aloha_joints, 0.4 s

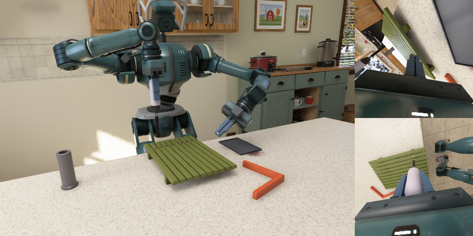R joints 100 45 -84 107 -79 100 -26, 428 -175 229, 0 1 -100, -100 0 0, 33. L joints 65 42 -79 91 -64 49 -17, 489 45 75, 1 -80 -60, 72 42 -55, 2. Torso joints 319. Base. Camera 1165 -380 343, -90 35 -25, 37 93 -5
[1.133, 0.728, -1.375, 1.581, -1.119, 0.849, -0.304, 0.02, 1.749, 0.778, -1.463, 1.871, -1.377, 1.746, -0.454, 0.30, 0.319, 0.000, 0.000, 0.000]

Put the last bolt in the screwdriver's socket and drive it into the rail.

[0.852, 0.690, -1.115, 1.552, -0.928, 0.837, -1.036, 0.00, 1.793, 0.516, -1.442, 1.667, -1.351, 1.777, -0.386, 0.00, 0.320, 0.000, 0.000, 0.000]
